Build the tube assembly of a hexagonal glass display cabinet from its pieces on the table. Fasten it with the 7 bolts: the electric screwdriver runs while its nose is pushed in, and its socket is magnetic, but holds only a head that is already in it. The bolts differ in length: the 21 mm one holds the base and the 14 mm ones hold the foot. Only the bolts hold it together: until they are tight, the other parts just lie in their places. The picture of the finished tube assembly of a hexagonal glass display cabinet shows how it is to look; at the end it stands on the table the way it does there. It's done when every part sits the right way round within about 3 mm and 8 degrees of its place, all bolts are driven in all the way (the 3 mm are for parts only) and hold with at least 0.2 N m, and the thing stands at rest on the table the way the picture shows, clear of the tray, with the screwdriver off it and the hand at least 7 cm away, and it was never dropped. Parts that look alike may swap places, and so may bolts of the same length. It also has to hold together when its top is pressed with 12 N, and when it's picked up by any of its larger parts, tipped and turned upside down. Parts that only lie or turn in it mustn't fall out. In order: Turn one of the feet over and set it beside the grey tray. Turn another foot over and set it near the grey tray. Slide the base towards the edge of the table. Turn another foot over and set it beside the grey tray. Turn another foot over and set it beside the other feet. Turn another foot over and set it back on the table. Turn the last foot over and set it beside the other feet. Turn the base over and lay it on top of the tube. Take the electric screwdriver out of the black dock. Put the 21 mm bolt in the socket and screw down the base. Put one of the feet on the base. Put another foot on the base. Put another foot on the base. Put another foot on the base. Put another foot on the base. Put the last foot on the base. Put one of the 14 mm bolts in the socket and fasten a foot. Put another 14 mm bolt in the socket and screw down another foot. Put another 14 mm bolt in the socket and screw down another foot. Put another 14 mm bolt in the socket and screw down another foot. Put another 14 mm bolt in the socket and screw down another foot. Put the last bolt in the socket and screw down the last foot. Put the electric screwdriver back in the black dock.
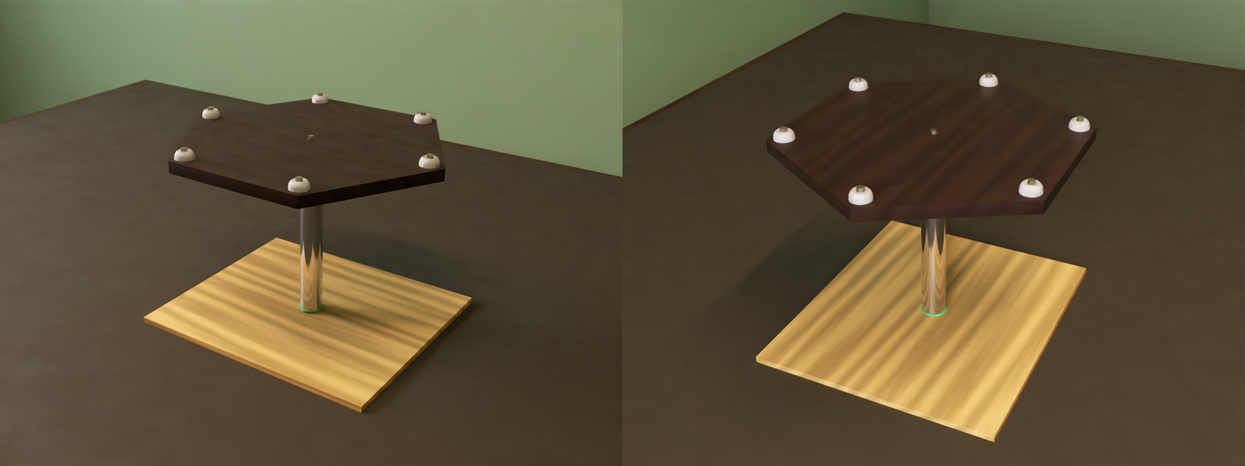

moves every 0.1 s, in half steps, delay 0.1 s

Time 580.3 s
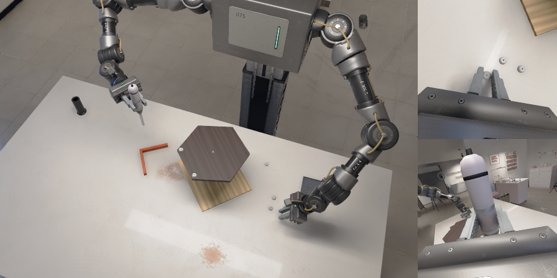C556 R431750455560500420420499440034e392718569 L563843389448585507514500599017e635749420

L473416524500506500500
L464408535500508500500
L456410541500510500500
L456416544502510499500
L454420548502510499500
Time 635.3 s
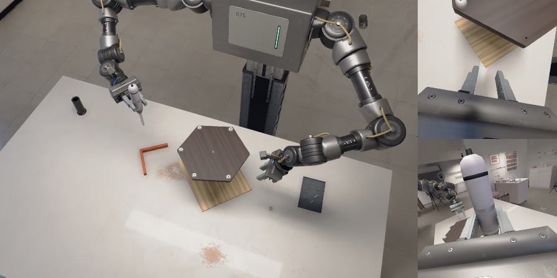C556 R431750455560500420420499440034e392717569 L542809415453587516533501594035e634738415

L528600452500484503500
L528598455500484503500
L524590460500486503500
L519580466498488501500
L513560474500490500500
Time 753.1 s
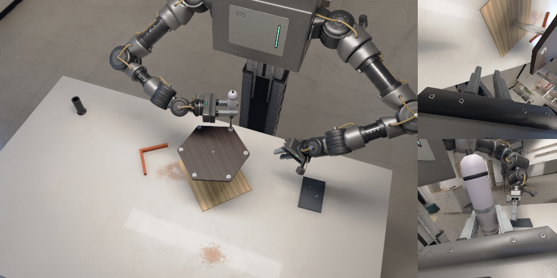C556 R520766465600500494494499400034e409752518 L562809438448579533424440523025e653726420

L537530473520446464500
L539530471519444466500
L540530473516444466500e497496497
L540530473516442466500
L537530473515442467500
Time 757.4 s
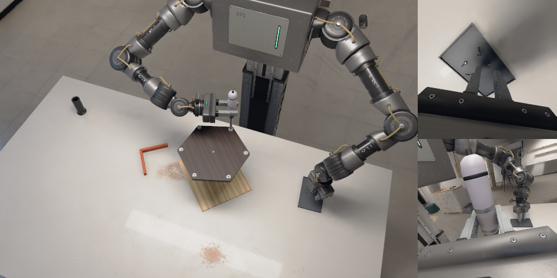C556 R520766465600500494494499400034e409753518 L602845411501600500535500406025e648736421

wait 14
L502502499500496500497
L500504497500488500500
L500506497500486500500
L499506498500490500497
L500508500
L500510503500500500497
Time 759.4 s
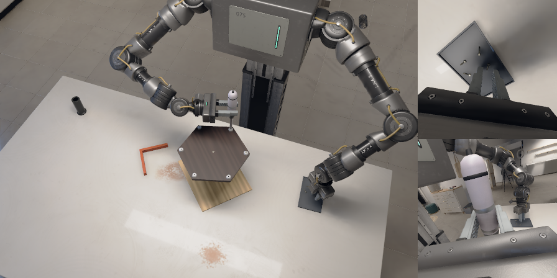C556 R520766465600500494494499400034e409753518 L602846410501600500542499409019e648737421

L500510503
L500510500500500500497
L500510497
L502510499500500500497
L500508500
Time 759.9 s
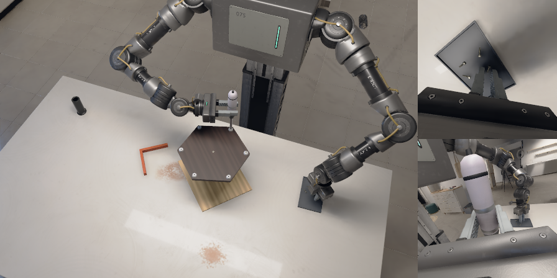C556 R520766465600500494494499400034e409753518 L602848411501600500542499409013e647739421

L500508500
L500508500
L500500500
hold
hold
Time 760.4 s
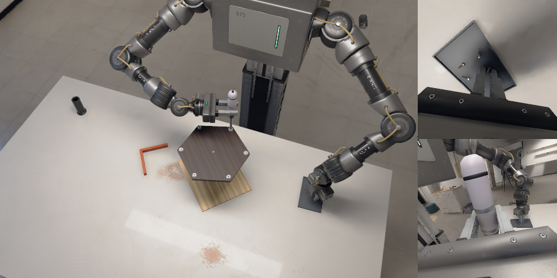C556 R520766465600500494494499400034e409753518 L602849411501600500542499409010e647739421

hold
hold
hold
L500500500500500500497
hold
hold
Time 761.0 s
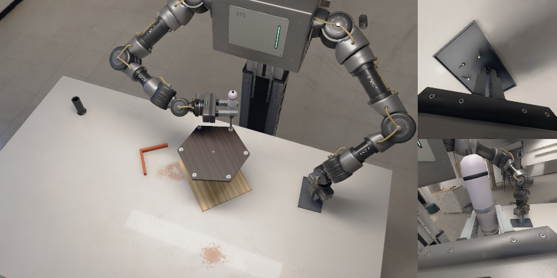C556 R520766465600500494494499400034e409753518 L602849411501600500542499409005e647739421

L500500500500500500497
hold
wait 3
L500500500500500500507
hold
hold
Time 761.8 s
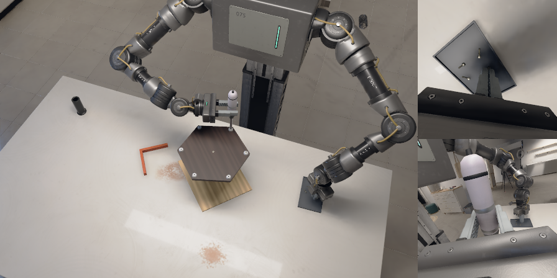C556 R520766465600500494494499400034e409753518 L602849411501600500542499409002e647739421

hold
hold
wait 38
L499498498
R500504500 L499492498
R500502500 L499480498
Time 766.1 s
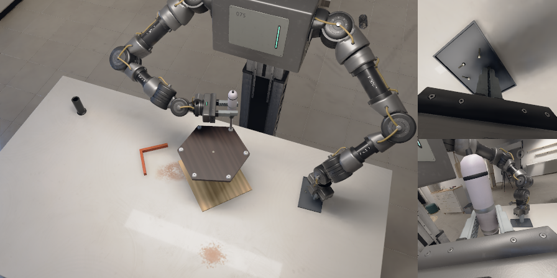C556 R520766465600500494494499400034e409753518 L602849411501600500542499409002e647739421

R500500500 L500468500500502500500
R501498502500498500500 L497462503500510503500
R501498502500494500500 L492464506499520508500
R501496502 L483468511499532514500
R501492502500494500500 L477472516497546518500
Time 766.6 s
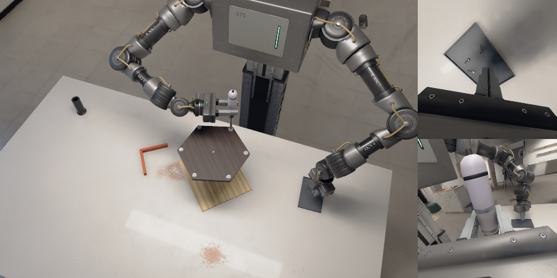C556 R520765465600500497497499400034e409752517 L601841411497600499533500406002e650735421

R500484503 L471476521493558523500
R500470503 L466478525490562526500
R504458499 L466478528487562526500
R515448493500502500500 L465476526484562525500e529486517
R529440482502508499500 L466478525482562525500
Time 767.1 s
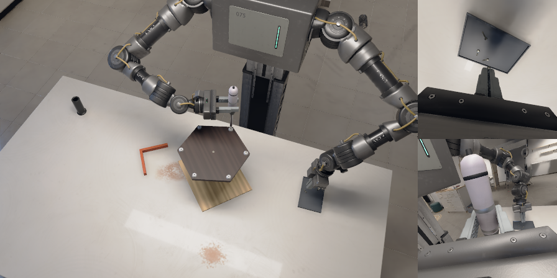C556 R521761465600501499499499400034e408750516 L594836416480598498489496401002e658731426

R547434472500514497500 L468478524479562525500
R561438464499518498500 L469478525476560524500
R573452459500520500500 L470478524475556526500
R577474456500522500500 L469476522472554525500
R579500457500522500500 L469476522470554524500
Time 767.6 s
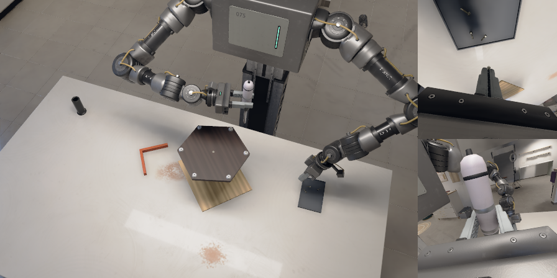C556 R533746458599500487487500401034e414751506 L585830423458591497444472422002e665730431

R573524459500522500500 L466476522466554525500
R562538463500520500500 L466476522463554525500e513498513
R549542471500516500500 L466474525460554524500
R531532480499510498500 L467474526458552524500
R515520490500506500500 L469474528456548525500
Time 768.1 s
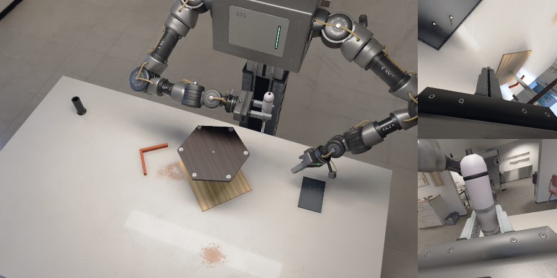C556 R551752447595500470470500405034e429762499 L576823429437578497426439473002e669729434

R506508498 L469474525453546525500
L469474525452544523500
L469474525450542525500
L469474525450540525500
L470474524449536523500
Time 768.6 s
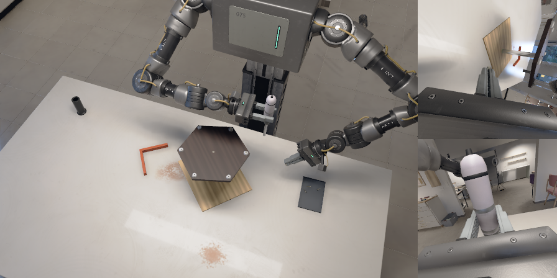C556 R552754447595500468468500405034e432765499 L569817435421561496440425528002e671732438

L470474524446534523500
L470474524445532524500
L470474524442530524500e491522502
L472474525440528525500
L472474525439526523500
